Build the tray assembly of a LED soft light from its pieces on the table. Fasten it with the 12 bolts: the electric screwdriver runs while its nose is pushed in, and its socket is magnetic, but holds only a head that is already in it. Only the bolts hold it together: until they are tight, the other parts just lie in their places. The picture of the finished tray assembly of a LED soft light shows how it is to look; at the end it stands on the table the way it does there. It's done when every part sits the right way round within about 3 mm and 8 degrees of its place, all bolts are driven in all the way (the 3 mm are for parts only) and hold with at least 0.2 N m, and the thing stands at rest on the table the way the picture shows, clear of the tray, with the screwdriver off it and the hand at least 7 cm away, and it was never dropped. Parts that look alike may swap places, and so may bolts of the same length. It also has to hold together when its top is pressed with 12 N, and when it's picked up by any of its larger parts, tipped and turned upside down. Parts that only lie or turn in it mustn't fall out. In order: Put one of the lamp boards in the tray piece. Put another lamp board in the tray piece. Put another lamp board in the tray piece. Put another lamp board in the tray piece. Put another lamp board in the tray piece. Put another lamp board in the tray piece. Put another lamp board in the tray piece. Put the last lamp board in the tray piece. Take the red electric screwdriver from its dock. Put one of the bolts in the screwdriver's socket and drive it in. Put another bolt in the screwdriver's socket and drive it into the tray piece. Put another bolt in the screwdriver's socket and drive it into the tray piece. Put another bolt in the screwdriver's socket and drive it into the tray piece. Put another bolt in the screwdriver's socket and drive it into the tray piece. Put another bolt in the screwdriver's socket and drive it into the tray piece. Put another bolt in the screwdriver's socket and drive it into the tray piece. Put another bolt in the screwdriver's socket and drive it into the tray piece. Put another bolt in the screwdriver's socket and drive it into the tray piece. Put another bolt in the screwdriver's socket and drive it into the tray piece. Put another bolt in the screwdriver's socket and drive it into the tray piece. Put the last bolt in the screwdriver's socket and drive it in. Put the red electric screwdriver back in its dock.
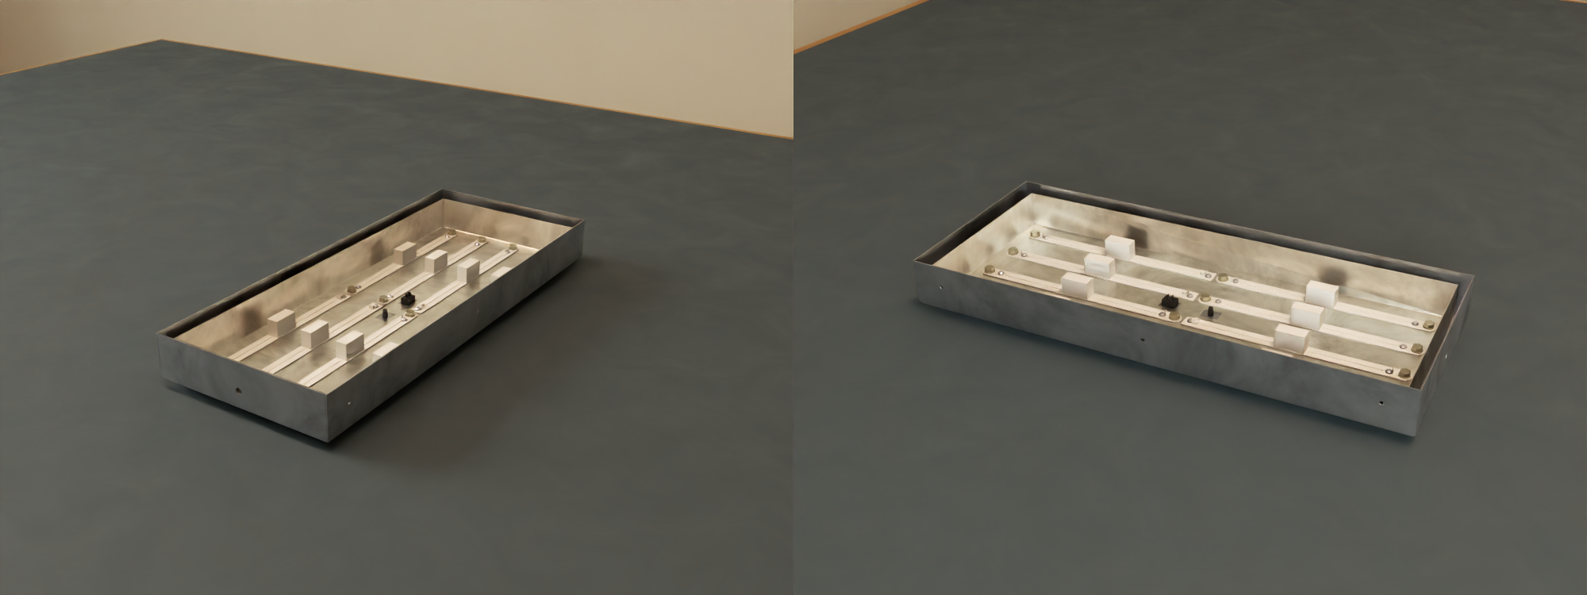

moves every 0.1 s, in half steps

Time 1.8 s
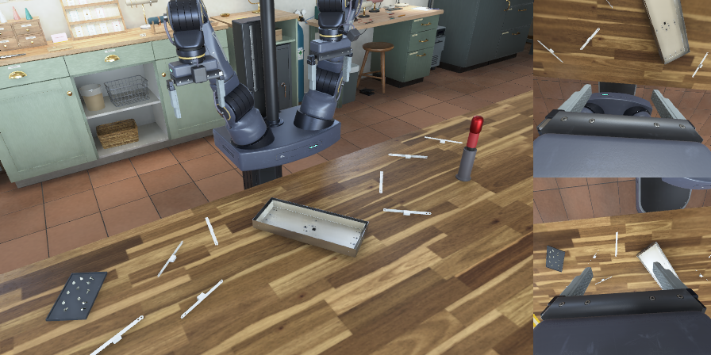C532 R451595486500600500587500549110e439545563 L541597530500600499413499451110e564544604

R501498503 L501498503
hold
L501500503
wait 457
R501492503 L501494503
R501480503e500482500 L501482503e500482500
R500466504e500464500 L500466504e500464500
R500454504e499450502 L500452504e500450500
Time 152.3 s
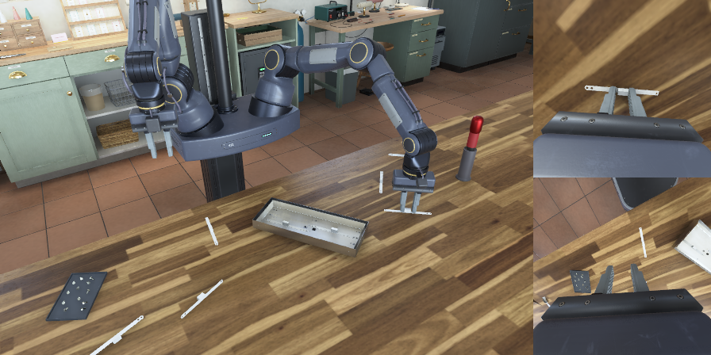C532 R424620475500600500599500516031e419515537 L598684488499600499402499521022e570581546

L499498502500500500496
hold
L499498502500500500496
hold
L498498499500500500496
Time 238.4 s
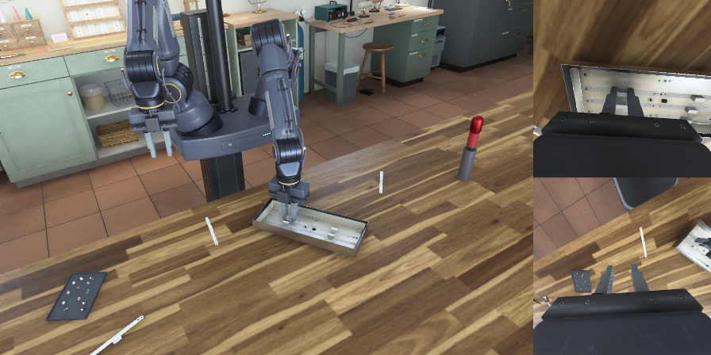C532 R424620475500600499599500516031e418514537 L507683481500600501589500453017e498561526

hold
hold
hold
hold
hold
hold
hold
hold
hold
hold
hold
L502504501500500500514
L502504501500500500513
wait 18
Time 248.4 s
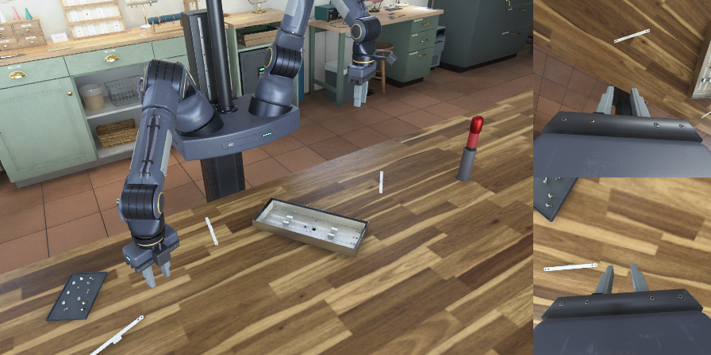C532 R427667410493600506566500575031e436571474 L571622555500600499439499421030e537518607

L523482529500520500500
L510492513
hold
hold
hold
hold
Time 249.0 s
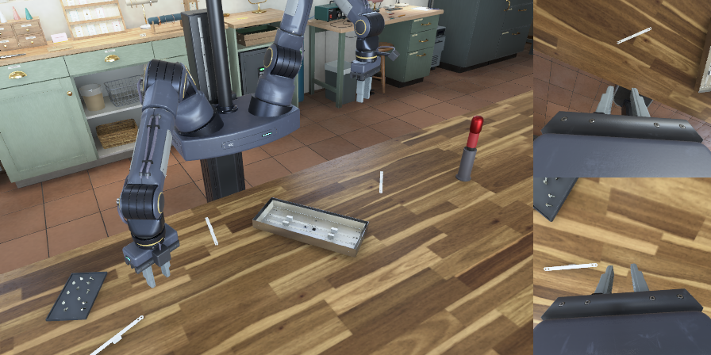C532 R427667410493600506566500575031e436571474 L573620557500600499434499424030e536518610

B503494500
B510482500
B517468500
B523458500
B525453500
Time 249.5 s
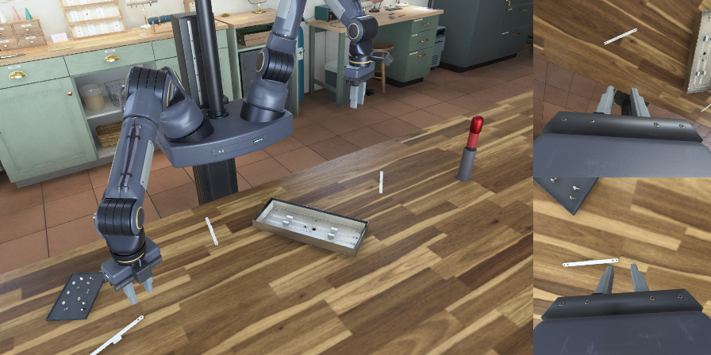C532 R418668396493600506566500575031e429571463 L564620543500600499434499425030e529518598

B526453500
B522459500
B516471500
B509483500
L503500508500500500500
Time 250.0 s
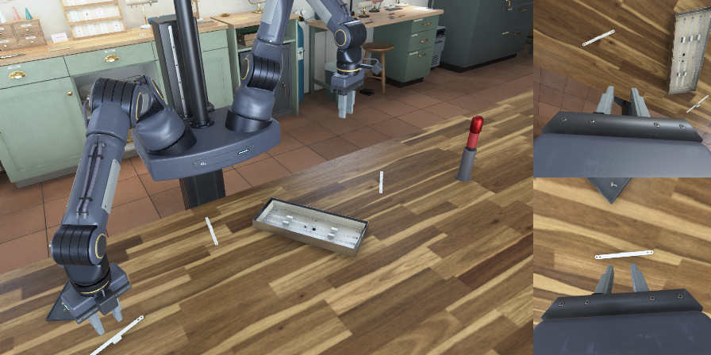C532 R408668380493600507566500575031e417570445 L554620527500600499434499424030e517518581

hold
hold
R498502499
hold
hold
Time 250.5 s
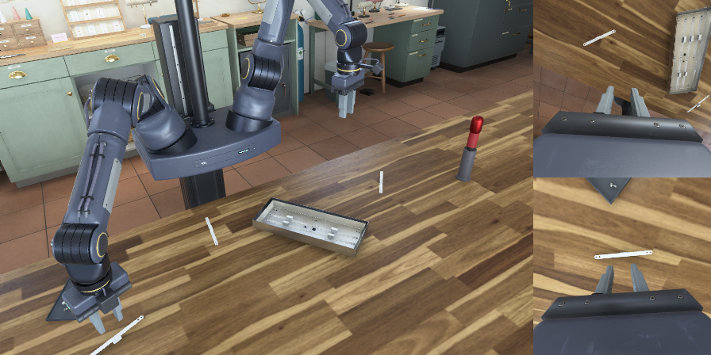C532 R409668380493600506566500575031e417571445 L554620528500600499434499424030e517518581

hold
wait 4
R499510502
R500530500
R501542498
R501542498
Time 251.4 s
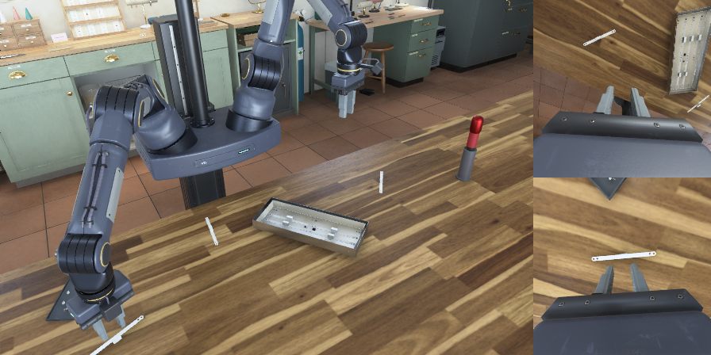C532 R409673380493600506566500575031e417575444 L554620528500600499434499424030e517518581

R501530498
hold
hold
hold
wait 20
R499502502
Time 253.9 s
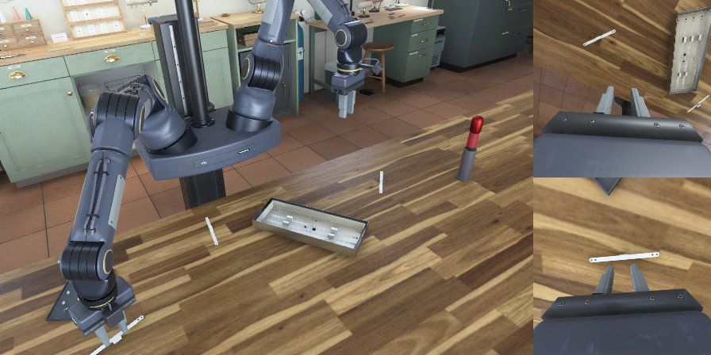C532 R409677380493600506566500575031e417578443 L554620528500600499434499424030e517518581

R501514503
R503526503
R505528504
R502524505
R500518504
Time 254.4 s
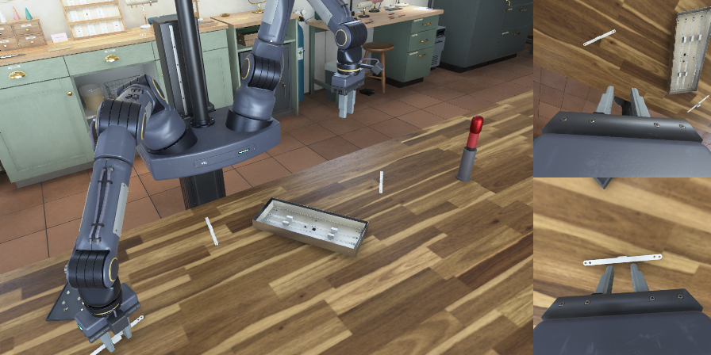C532 R410683380493600506566500575031e417582442 L554620528500600499434499424030e517518581

R498512506
R495504507
R494498509
R495492507
R495492507
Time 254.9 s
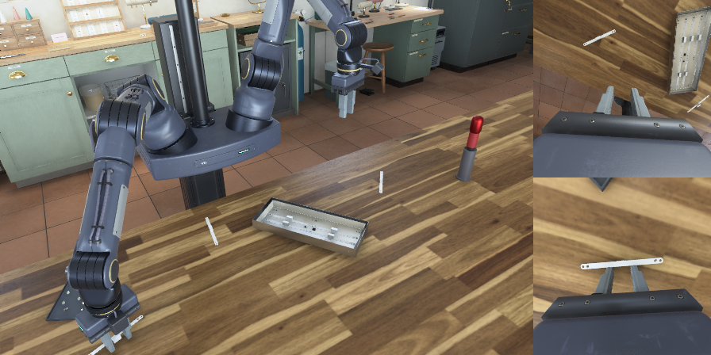C532 R409684381493600506566500575031e417581442 L554620528500600499434499424030e517518581

R493492508
R493492508
R493492508
R494494509
hold
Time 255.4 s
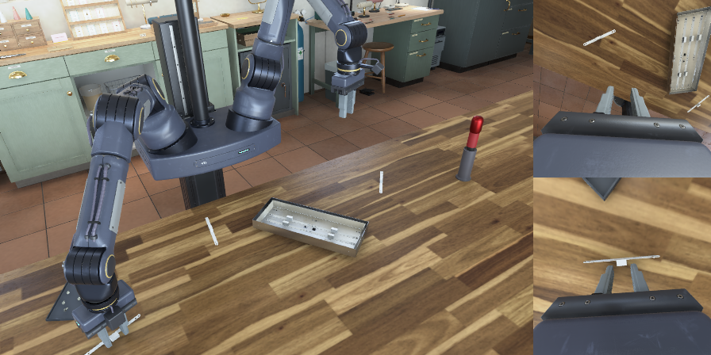C532 R407683383493600506566500575031e417578443 L554620528500600499434499424030e517518581

R498498504
hold
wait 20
R497500503
R494504504
R494508504
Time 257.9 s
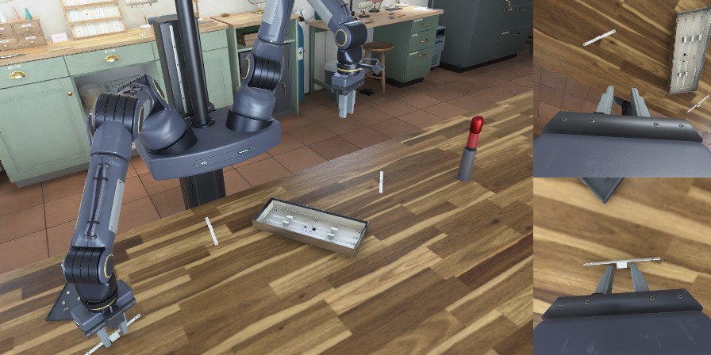C532 R406684384493600506566500575031e416578443 L554620528500600499434499424030e517518581

R497512503
hold
R499502502
R499498502500502500496
hold
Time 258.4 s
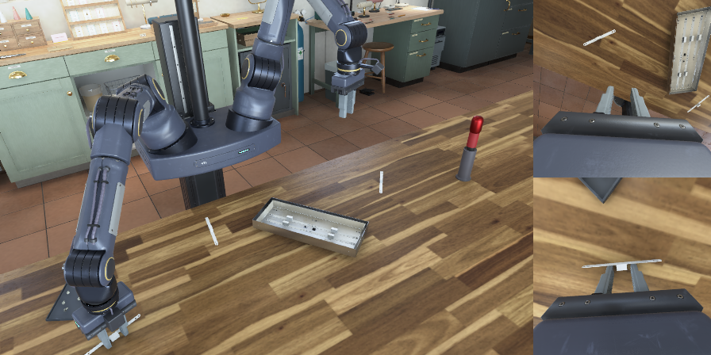C532 R406685384493600507566500575031e416580442 L554620528500600499434499424030e517518581

R499498502500500500500
hold
R499498502500500500496
hold
R499498502500500500496
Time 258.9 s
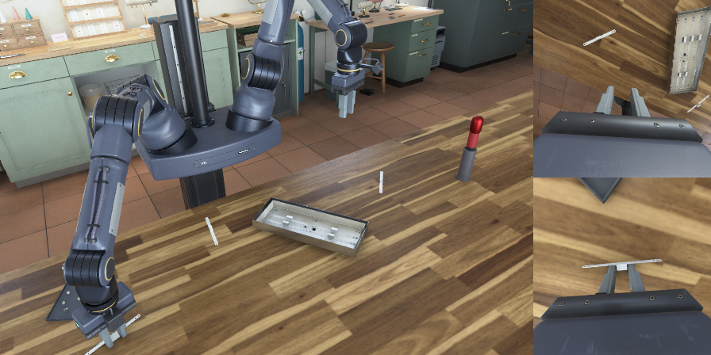C532 R406685384493600507566500575023e416580442 L554620528500600499434499424030e517518581

hold
R499500502500500500496
hold
R499498502500500500496
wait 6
R499484502497498497500
R499470502493496491500
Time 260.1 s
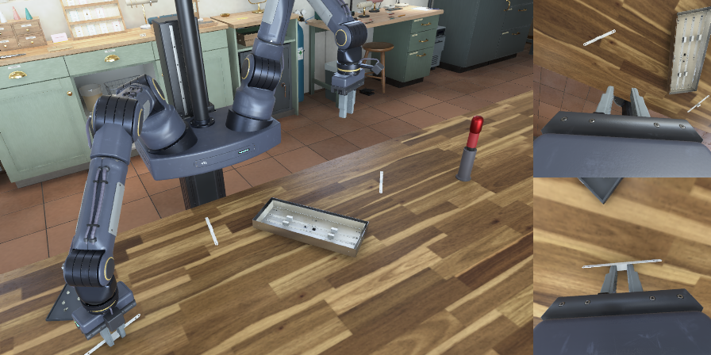C532 R406684384493600506566500575018e416578443 L554620528500600499434499424030e517518581

R499470502484490481500
R498480504479484472500
R498490504477482467500
R499494502476480464500
R500494504476480464500
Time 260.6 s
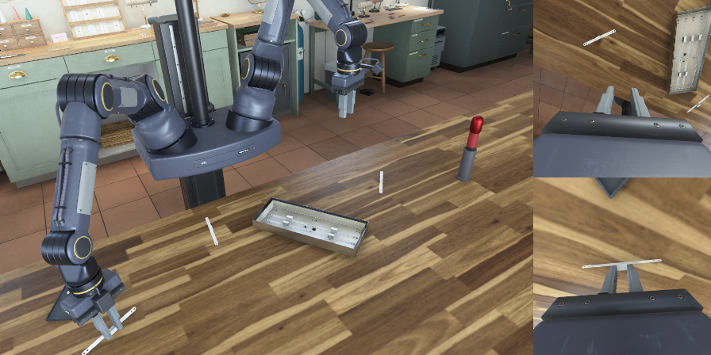C532 R406680384519598489554499584018e399566445 L554620528500600499434499424030e517518581

R500492504478480463500e396500512
R498494504479480461500
R498498504482480460500
R497500503484480461500
R495500502484480461500
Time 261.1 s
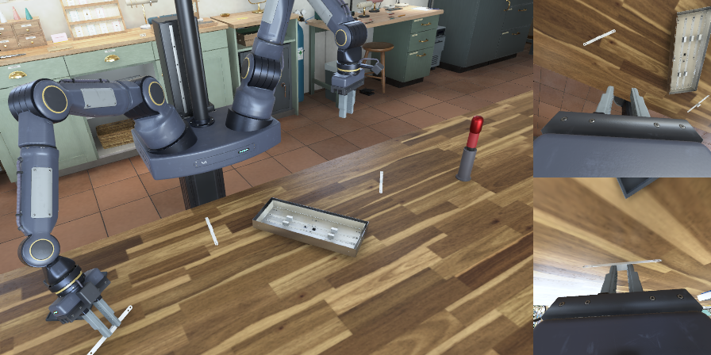C532 R406679385554582480537499593018e372572449 L554620528500600499435499424030e517517580

R497504503486482464500
R497510503490488472500
R498514504492494482500
R498516504494498489515
R501510503498500495512
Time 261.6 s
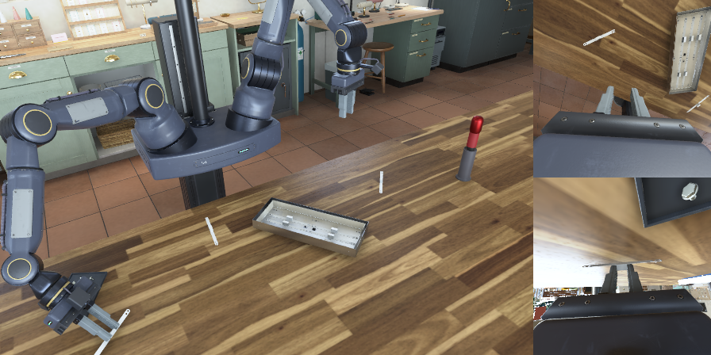C532 R405683385572566479528500596018e360586451 L554620528500600499434499424030e517517580

hold
R501498503500500500500
hold
R501496503503500510500
R502494501507500520500
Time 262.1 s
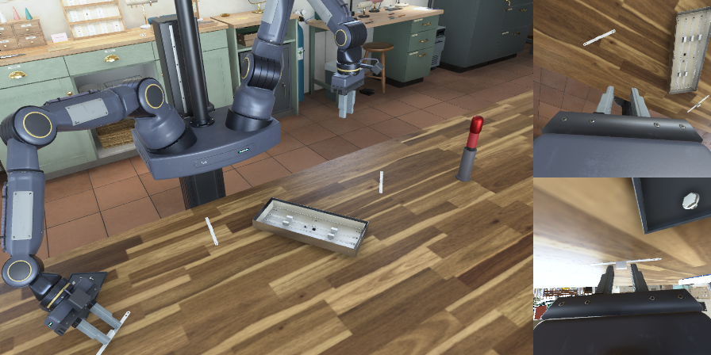C532 R405683385571567479528500596030e361585450 L554620528500600499434499424030e517517580

R502492501509500532500
R500494500512500539500
R499498502513500542500
R497502503512500544500
R496502505512500544500
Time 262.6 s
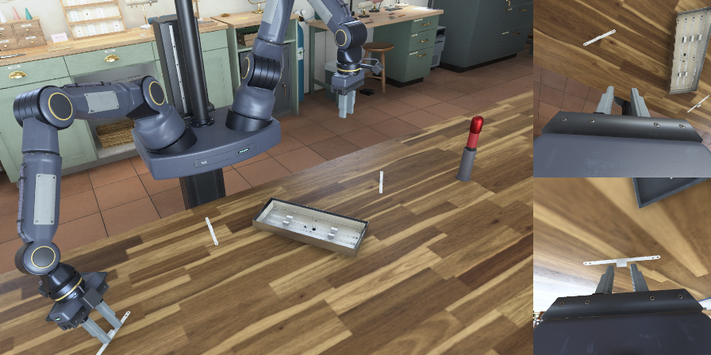C532 R405683385544589488528500596030e379573446 L554620528500600499434499424030e517517580

R494502504513500542500
R494500504513500542500
R493502506513500542500
R494500504511500537500
R495500502508498529500
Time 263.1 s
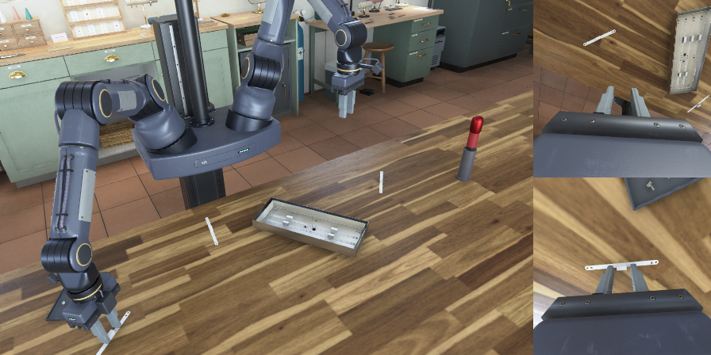C532 R403683385508600498528499596030e402570443 L554620528500600499434499424030e517517580

R497500503504498517500e541510499
hold
R499498502
hold
hold
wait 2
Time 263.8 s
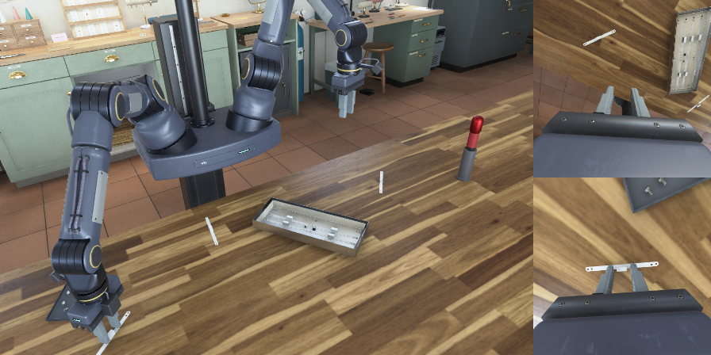C532 R403683386501600500528500596030e407572443 L554620528500600499434499424030e517518581

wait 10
R497502501
R496510500500502500496
hold
R499502502
hold
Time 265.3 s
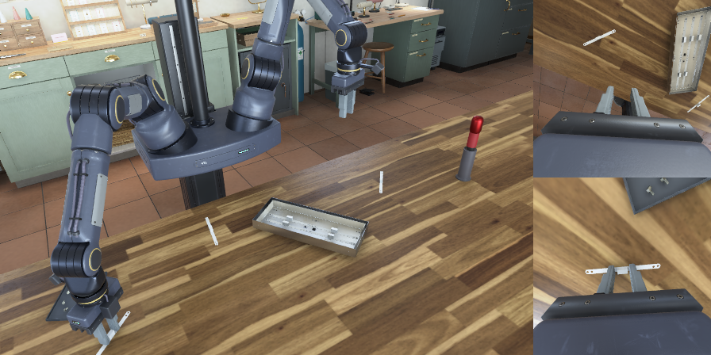C532 R402685385501600500529499596026e407573443 L554620528500600499434499424030e517518581

R499500502500500500496
hold
R499498502500500500496
hold
R501498503498500499496
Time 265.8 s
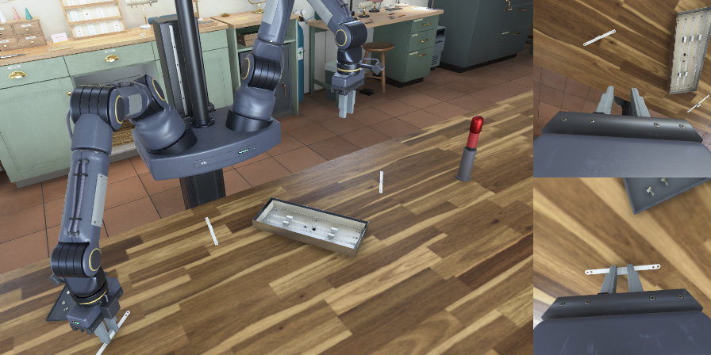C532 R402685385501600500529499596018e407573443 L554620528500600499434499424030e517518581

hold
R500498500500500500496
hold
hold
hold
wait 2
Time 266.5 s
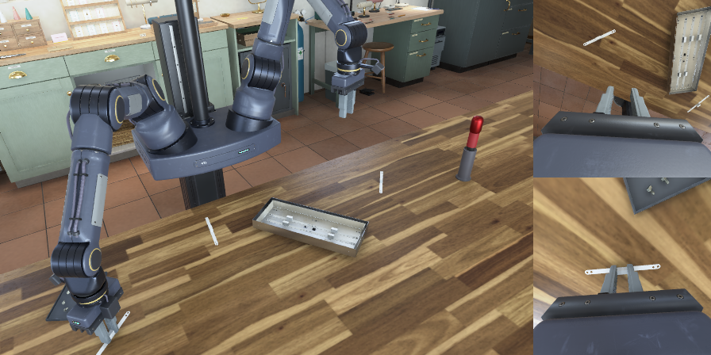C532 R402685385501600500529500596018e407573443 L554620528500600499434499424030e517518581

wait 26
R499490502
R498470504
R500444506500504500500
R500418506500514500500
R498420510500532500500
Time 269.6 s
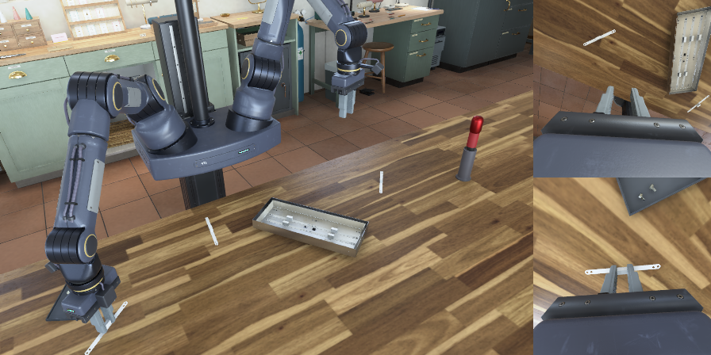C532 R402674386501600500533500594018e407565446 L554620528500600499434499424030e517518581

R500440515500560500500
R502468520502580501500
R503488519502584501500e535488510
R505496519500586500500
R505498519500588500500
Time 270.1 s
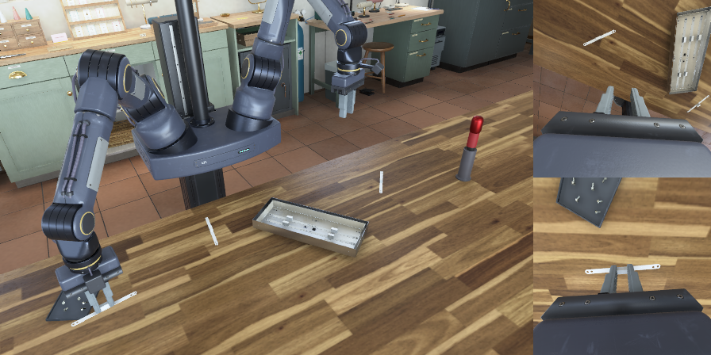C532 R403666391500600500585500552018e413557450 L554620528500600499434499424030e517518581

R503498519500586500500
R503500519500586500500
R503500519500586500500
R503500519500582500500e534504507
R502502516500570500500
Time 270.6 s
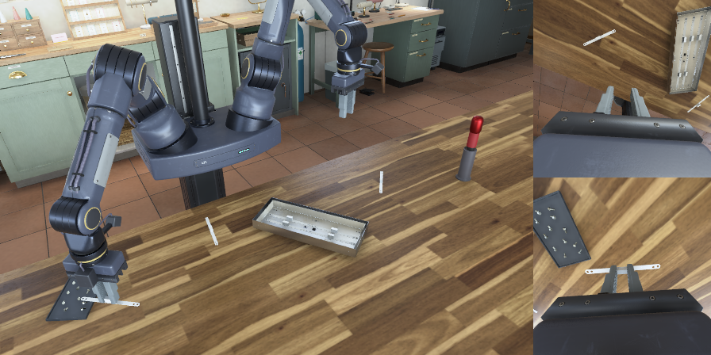C532 R404666396500600500597500476018e421556452 L554620528500600499434499424030e517518581

R500510511500546500500
R498512506500524500500
hold
R499500502498502499500
hold
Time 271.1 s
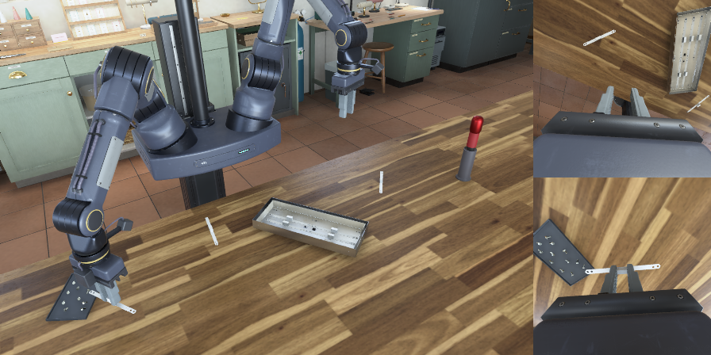C532 R404668397500600500589500454018e423558452 L554620528500600499434499424030e517518581

hold
hold
B500504500
B499511500
B497520500
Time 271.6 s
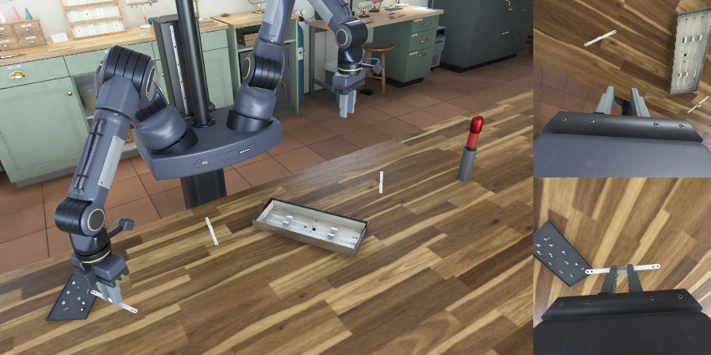C532 R406668398500600499589500454018e425558453 L556620528500600499434500424030e519518582

B496528501
B495536501
B494543500
B493551500
B492556501
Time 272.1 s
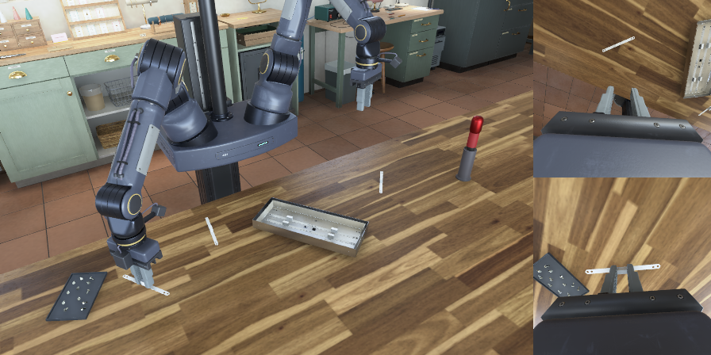C532 R422668410500600499589500454018e441558466 L572620541500600499435499424030e535518594

R501498503 B491562501
B491564501
B491568501
B491569501
B490571501
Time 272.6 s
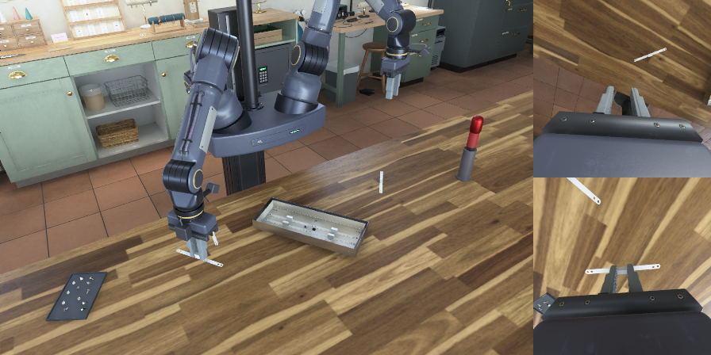C532 R448668429500600499589500455018e470558487 L598620561500600499435499424030e563518616

B490571501
B490568502
B491566502
B491564501
B492558500
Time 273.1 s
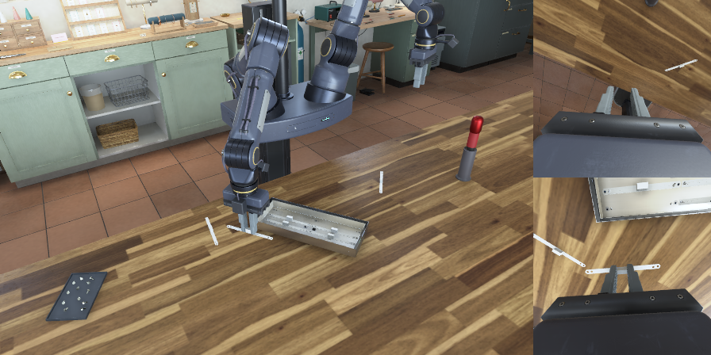C532 R482668454500600499589500455018e500558509 L630620586500600499435499424030e592518639

B493552501
B494546501
B495539501
B496531500
B497523500
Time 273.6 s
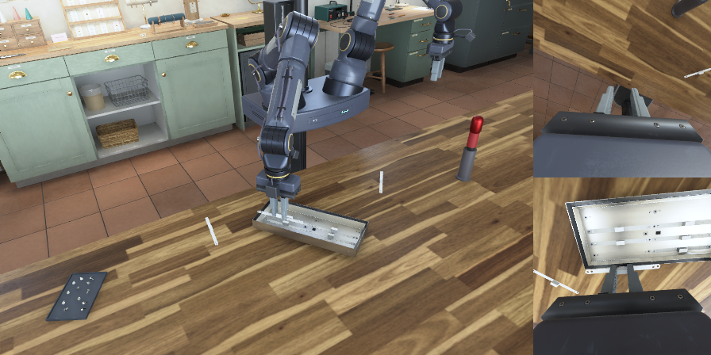C532 R501668468500600499589500455018e519558523 L649620601500600499435499424030e611518653

B498514500
hold
hold
hold
hold
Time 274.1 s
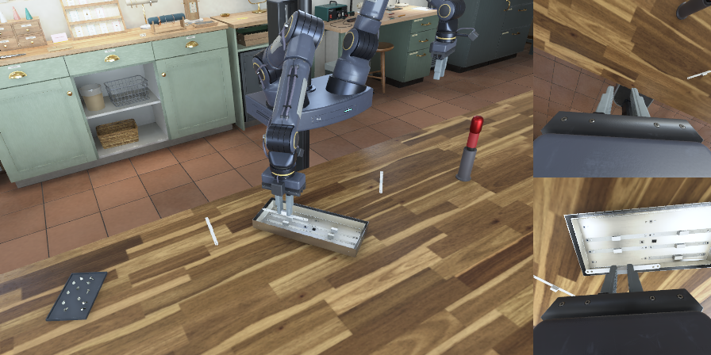C532 R503668470500600499589500455018e522558526 L652620603500600499435499424030e614518655

hold
hold
hold
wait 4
R497502501
R492514503500502500500
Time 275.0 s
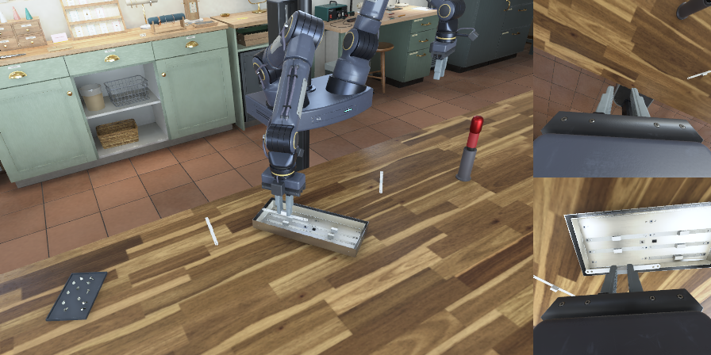C532 R503669470500600499589500455018e522558526 L652620603500600499435499424030e614518655

R488524504
R485528505500504500500
R487522505
R493510506
hold
